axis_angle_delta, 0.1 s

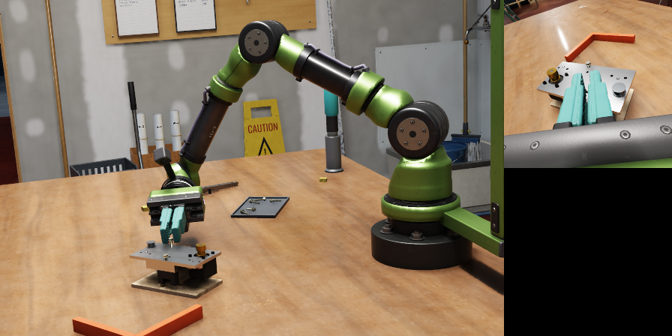R 420 -69 76, 26 94 -21, 96 -27 -5, 8. Camera 561 1185 455, -22 -95 -22, -97 24 -7

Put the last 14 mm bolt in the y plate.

position: -0.1 0.1 -0.4; rotation: -0.17 0.80 0.58 0.9; gripper: 0.0
